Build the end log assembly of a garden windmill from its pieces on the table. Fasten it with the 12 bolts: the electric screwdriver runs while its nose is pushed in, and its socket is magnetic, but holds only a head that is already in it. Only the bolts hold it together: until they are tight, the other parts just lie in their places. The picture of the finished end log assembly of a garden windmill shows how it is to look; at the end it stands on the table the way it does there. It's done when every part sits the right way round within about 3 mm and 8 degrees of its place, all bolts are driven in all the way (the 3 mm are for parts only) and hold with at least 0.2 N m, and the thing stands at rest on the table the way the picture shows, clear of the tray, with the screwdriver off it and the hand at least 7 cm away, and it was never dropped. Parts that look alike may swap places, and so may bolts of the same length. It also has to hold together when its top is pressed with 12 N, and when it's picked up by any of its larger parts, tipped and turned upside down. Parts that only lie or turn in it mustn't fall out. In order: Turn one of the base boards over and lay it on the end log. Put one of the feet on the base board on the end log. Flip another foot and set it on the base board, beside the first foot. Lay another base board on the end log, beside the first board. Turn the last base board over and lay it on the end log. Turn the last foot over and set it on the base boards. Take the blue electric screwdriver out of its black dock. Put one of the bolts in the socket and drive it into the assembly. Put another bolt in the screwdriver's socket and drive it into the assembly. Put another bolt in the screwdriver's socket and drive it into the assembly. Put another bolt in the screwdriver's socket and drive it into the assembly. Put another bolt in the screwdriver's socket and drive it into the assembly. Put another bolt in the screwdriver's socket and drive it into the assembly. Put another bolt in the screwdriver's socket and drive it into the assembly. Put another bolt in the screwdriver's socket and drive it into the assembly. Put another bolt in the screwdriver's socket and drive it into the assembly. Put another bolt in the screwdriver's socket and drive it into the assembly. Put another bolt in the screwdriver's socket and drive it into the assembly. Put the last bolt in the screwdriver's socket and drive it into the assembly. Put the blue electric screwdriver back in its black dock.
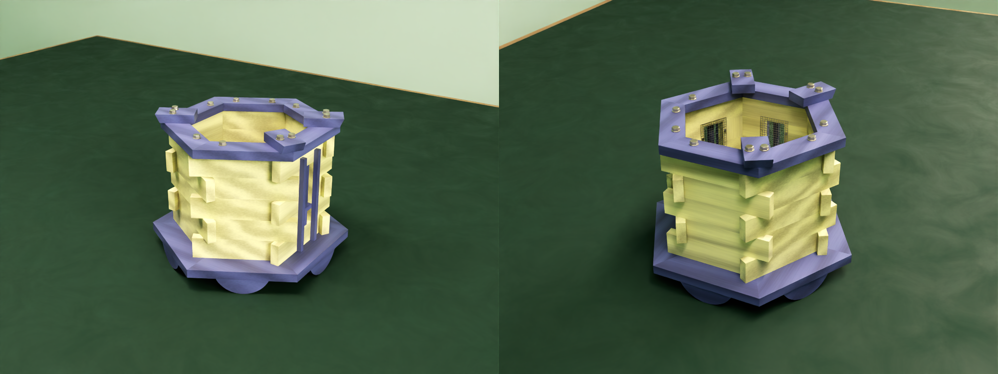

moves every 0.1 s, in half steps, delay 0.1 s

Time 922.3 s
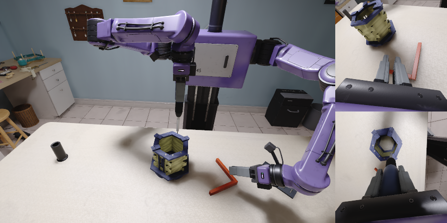C534 R511570380500600500509500600034e436523419 L564629346431555547572553544014e639545374

R468536540500500500500 L612540493422544482500
R483528522 L613540491424548478500
R492518511 L615540491429550475500
R497508504 L617538491432554471500
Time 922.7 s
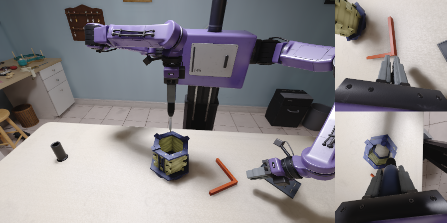C534 R505576388500600500509500600034e430527427 L583635345446579530583556500009e649537379

L617534491436556468500e529454525
Re498506498 L617532489441558465500
L613532487445556463500
L603530487453552464500
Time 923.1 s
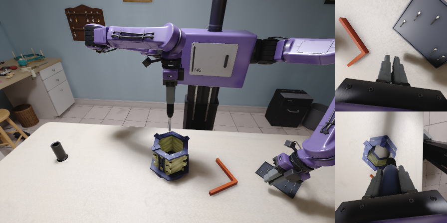C534 R504578388500600500509500600034e430528428 L601641344467594510583534456009e655529383

L589524489462546468500
L564518494474534474500
L543512496483522481500
L522508499
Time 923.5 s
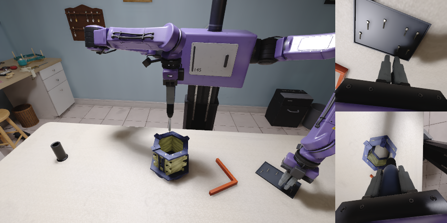C534 R504578388500600500509500600034e430529427 L616646343485599493571506429009e653523384

L510502500495504493500
hold
hold
L502500502500500500500
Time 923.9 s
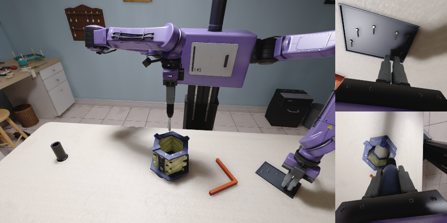C534 R504578388500600500509500600034e430529427 L619647343490599490567499426009e649521382

hold
hold
L500500500
hold
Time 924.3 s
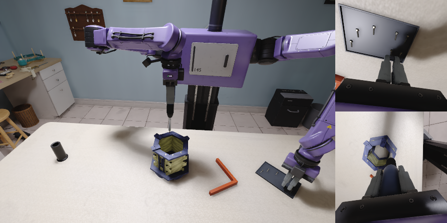C534 R504578388500600500509500600034e429529427 L619647343490599490567499426009e649521382

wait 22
L500502500
R500502502 L500510502
R498504502 L500516502
R496508501 L499522504
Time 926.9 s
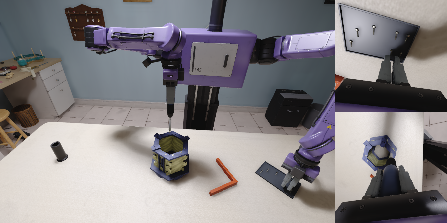C534 R504578388500600500509500600034e429529427 L619647343490599490567499426009e649521382

R496506501 L500520502
R498506502 L498518502
R500504502 L498514502
R502504502
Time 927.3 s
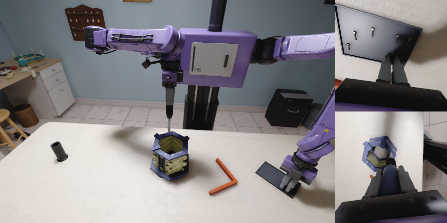C534 R504579389500600500509500600034e429529428 L619651343490599490567499426009e648523380

hold
R500502500 L500502500
hold
hold
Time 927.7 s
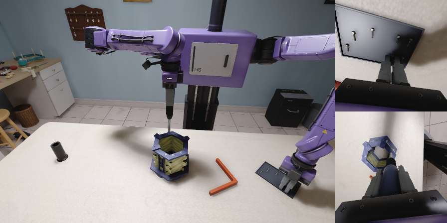C534 R504580389500600500509500600034e429530428 L619652343490599490567499426009e647524380

hold
hold
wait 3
L500502500500500500497
R502500500
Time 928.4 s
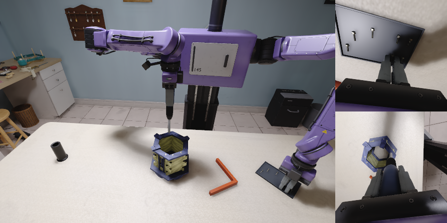C534 R504580389500600500509500600034e429530428 L619652343490599490567499426009e647524380

L500502500500500500497
R502504498
R500508498
R500512498 L500502500500500500505
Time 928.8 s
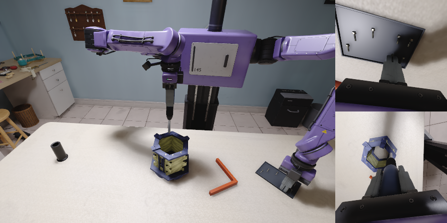C534 R504581389500600500509500600034e429530428 L619652343490599490567499426002e647524380

R500512500
R500510500
R500510500
L500498500
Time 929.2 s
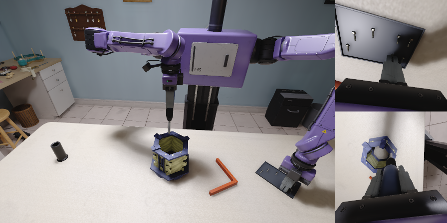C534 R504582389500600500509500600034e429530427 L619652343490599490567499426002e647524380

R500506500 L500496500
L500488500
L500480500
L500476500
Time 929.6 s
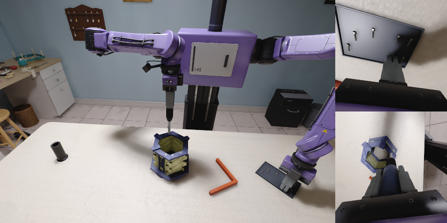C534 R504583389500600500509500600034e429531428 L619651343490599490567499426002e647524380

L500478500
hold
hold
hold
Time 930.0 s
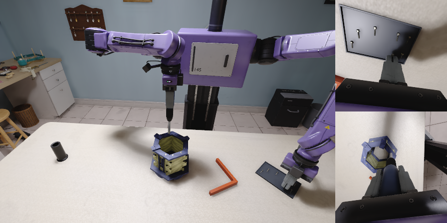C534 R504583389500600500509500600034e429531428 L619647343490599490567499426002e648521381

hold
hold
hold
hold
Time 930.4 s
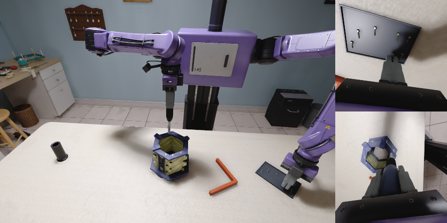C534 R504583389500600500509500600034e429531428 L619647343490599490567499426002e648521382

hold
hold
L496496501502498500500
L485486506503492505500
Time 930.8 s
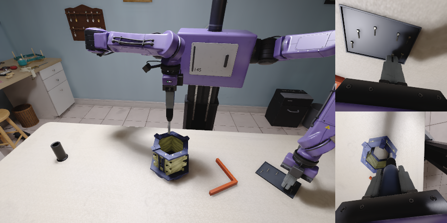C534 R504583389500600500509500600034e429531428 L619648343490599490567499426002e648521382

R500504500 L468472511506482511500
L443454518513470520500
L422438522520458527500
R500504502 L402430530527450532500e536490528
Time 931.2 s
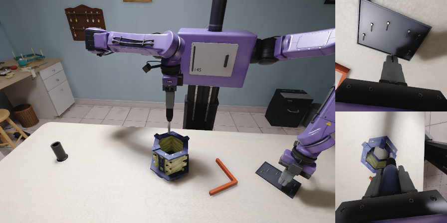C534 R504583389500600500509500600034e429531428 L613643345484598493575507434002e650519383

L396428531531446535500
R500504500 L392428530535444536500
L390430530539444534500
L386432529543444535500
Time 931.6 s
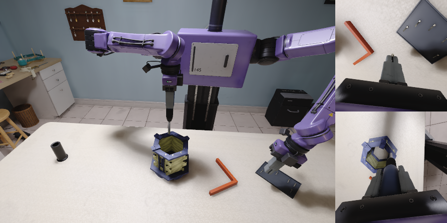C534 R504583389500600500509500600034e429531428 L596631350466594501587532463002e654517387

L382436531547444534500
R500504500 L380440530552442532500
L380444530556444531500e496526485
L379446534560446529500
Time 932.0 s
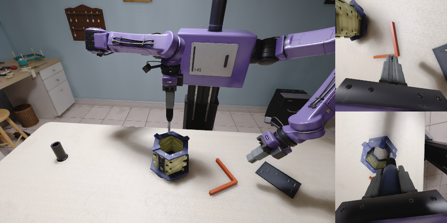C534 R504583389500600500509500600034e429531428 L578620354448585511585552503002e654517387

L381450539564448530500
L379458540566452528500
R498504500 L379468538569454527500
R498504498 L378476534571458523500
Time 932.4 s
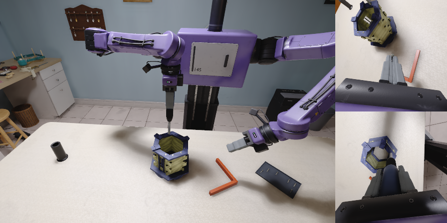C534 R504583389500600500509500600034e429531428 L558613360431569522570555546002e652522383

L380482530574460521500
R500504498 L382484531576464520500
L386490531576468518500
R502504500 L394498532574474517500
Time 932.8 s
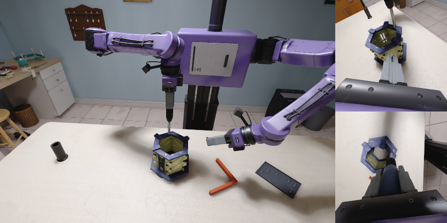C534 R504583388500600500509500600034e429531428 L539610365418549530550536579002e645532377

L404508532569478514500
L421518524557484513500
L441526517541488508500
L464534509525494506500
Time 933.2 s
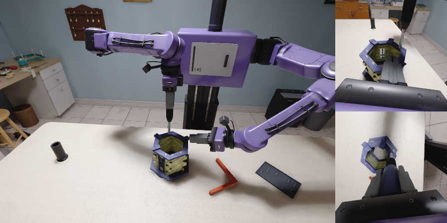C534 R504583389500600500509500600034e429531427 L524611370411530535539507592002e637544373

R502504500 L481538503512496502500
L492534501
L498526500
R500506500
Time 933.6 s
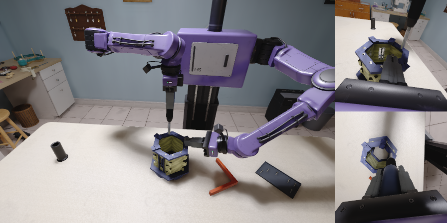C534 R504583389500600500509500600034e429531427 L520617371410526536537500593002e633552372

L500508500
R500508500
R500508500
R500510500
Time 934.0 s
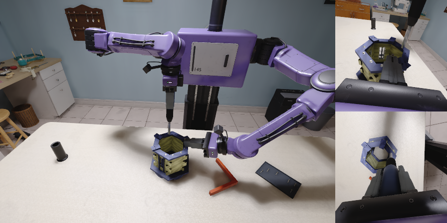C534 R504584389500600500509500600034e429531427 L520618371410525535537501593002e632553372

hold
L500508500500500498500
hold
hold
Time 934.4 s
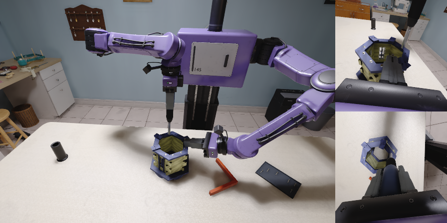C534 R504584389500600500509500600034e429531427 L520618371410525535537501593002e632553372

hold
hold
R500506500
hold
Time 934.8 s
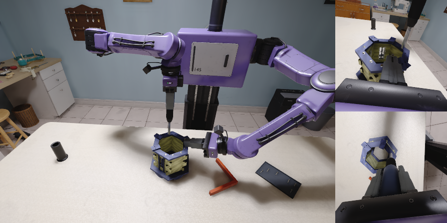C534 R504584389500600500508500600034e429531427 L520618371410525535537500593002e633554372

hold
hold
hold
hold
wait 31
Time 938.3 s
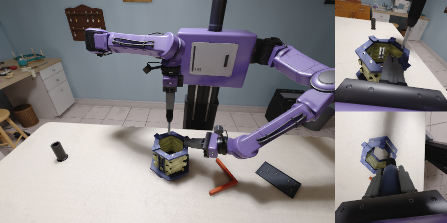C534 R504584389500600500509500600034e429531427 L520618371410525535537500593002e633554372

hold
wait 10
R500504500
R500500500
R500490500
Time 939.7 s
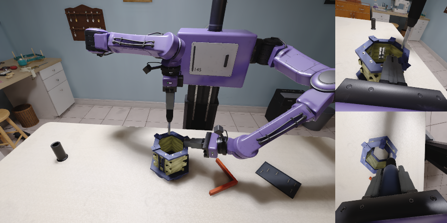C534 R504584389500600500509500600034e429531427 L520618371410525535537500593002e633554372

R498478500
R503462496 L500506500
R509444493 L500504500
R524444486 L500496500
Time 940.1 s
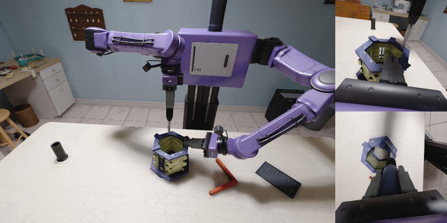C534 R504581389500600500509500600034e429530428 L520618371410525536537500593002e633554372

R544454476 L502484498
R566470466 L515470496502502502500
R583482458 L532460491501502504500
R592490453 L554468488503504507500
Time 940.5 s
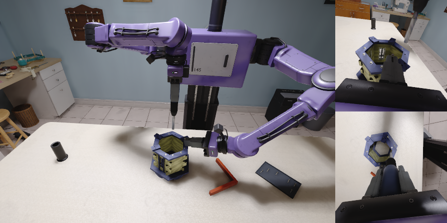C534 R509574385500600500509500600034e434525421 L520616371410526536537500593002e633552372

R592492451 L569486484503504509500e550500516
R590494451 L573512485503504509500
R588492451 L565534486503504509500
R582494452 L550540489503504507500
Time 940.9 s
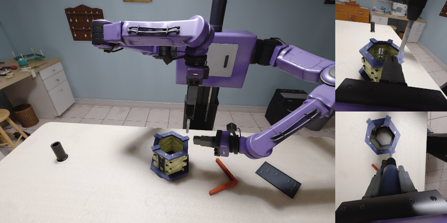C534 R524572378500600501509499600034e446523408 L530612368410522537538500592002e641550375

R571496456 L533534493
R556500464 L519522497
R538500475 L508510499
R521500485
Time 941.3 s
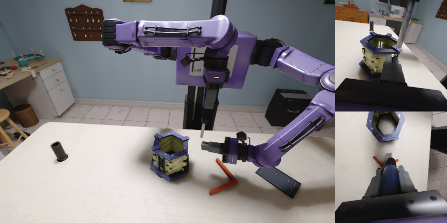C534 R537572370500600501508499600034e458521400 L537618367410518539540500592002e643554376

hold
hold
hold
hold
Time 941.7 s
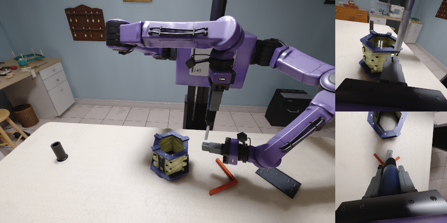C534 R540572368500600500509500600034e461522399 L537618367410519539540500592002e643554376

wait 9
R498502502
R494508501
R490514502
R488518500
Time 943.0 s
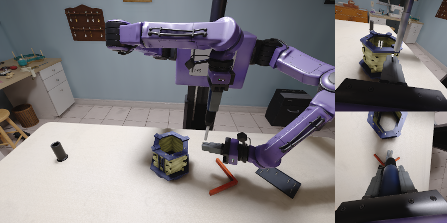C534 R539573368500600500509500600034e461522399 L538618367410519539540500592002e643554376

R490520500
R494520501
R498518500
R500516500
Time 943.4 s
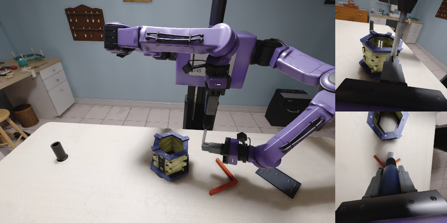C534 R538576368500600500508500600034e459524399 L537619367410519539540500592002e643554376

R500516500 L500496502501500504500
R500514500 L498492502504500511500
R500512500 L495492503507500517500
R500508500 L496492501509500522500
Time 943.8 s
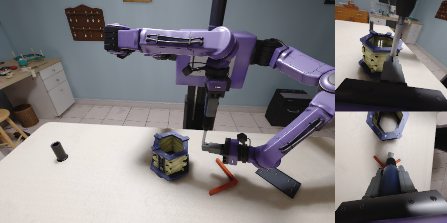C534 R538578368500600500509500600034e459525399 L537619367410517539540500592002e643555376

R500504500 L496494501509500522500
R500498500 L498494502506500515505
R500496500
hold
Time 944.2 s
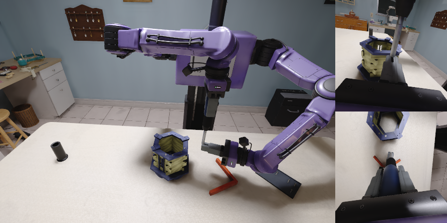C534 R538578368500600500508500600034e459524399 L537619367409506540540500592003e642561377

hold
hold
hold
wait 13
L500498500500500500514
